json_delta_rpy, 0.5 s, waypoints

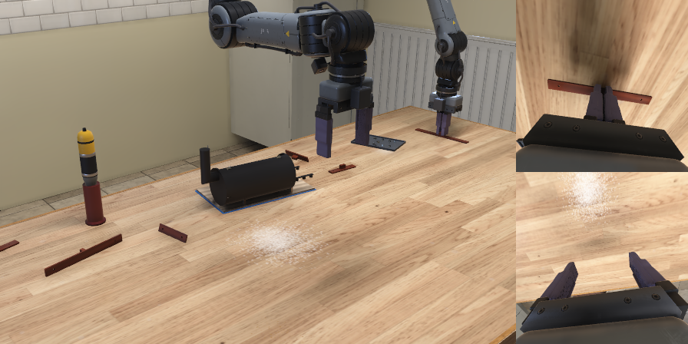R 557 -284 267, 0 0 -100, 0 100 0, 94. L 215 578 18, 0 0 -100, 100 5 0, 7. Base. Camera 1276 -1090 647, -71 59 -38, 64 77 -1

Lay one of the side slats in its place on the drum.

{"left": {"position": {"x": -1.8, "y": -7.9, "z": 40.5}, "rotation": {"roll": 0.1, "pitch": 0.0, "yaw": 1.7}, "grip": 0.00}}
